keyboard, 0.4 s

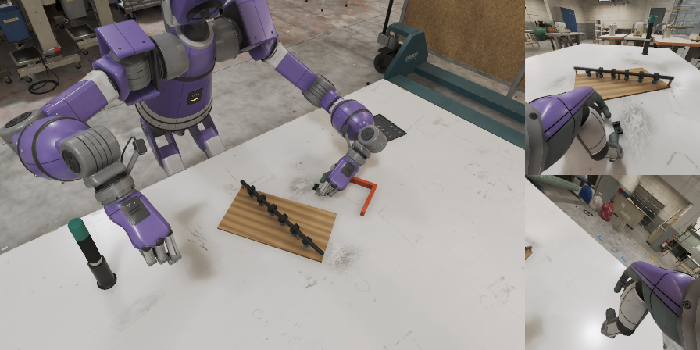R -187 574 389, 0 100 0, 74 0 -68, 21, tips 17 22 106, 17 71 108, 7 44 74, -10 41 66. L 183 829 809, -51 84 21, 38 -1 93, 19, tips 17 -23 106, 17 -70 107, 6 -44 74, -10 -40 66. Base. Camera 1596, 0 69 72, 100 -1 0

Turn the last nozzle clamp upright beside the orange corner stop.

L> d11 r19 s7 q10 l7
